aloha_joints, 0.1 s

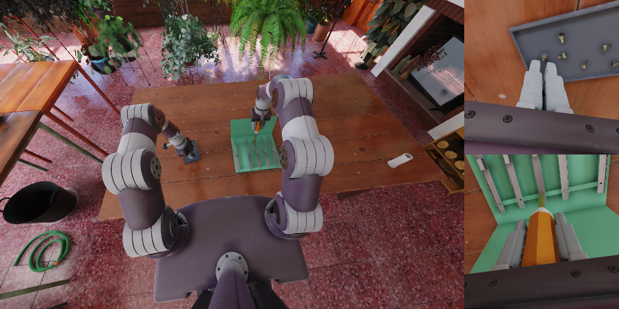R joints 3 38 28 67 0 46 -3, 543 -214 912, 1 0 -100, 1 100 0, 35. L joints 4 46 35 74 23 30 -127, 475 173 790, -5 -20 -98, 98 -20 0, 8. Torso joints 716. Base. Camera 11 -8 1575, 49 -6 -87, -12 -99 0
[0.070, 0.804, 0.605, 1.295, 0.408, 0.531, -2.210, 0.08, 0.054, 0.662, 0.493, 1.169, 0.006, 0.803, -0.050, 0.37, 0.716, 0.000, 0.000, 0.000]

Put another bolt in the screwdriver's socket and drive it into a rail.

[0.069, 0.830, 0.612, 1.276, 0.424, 0.517, -2.226, 0.09, 0.054, 0.667, 0.494, 1.167, 0.006, 0.798, -0.050, 0.27, 0.716, 0.000, 0.000, 0.000]
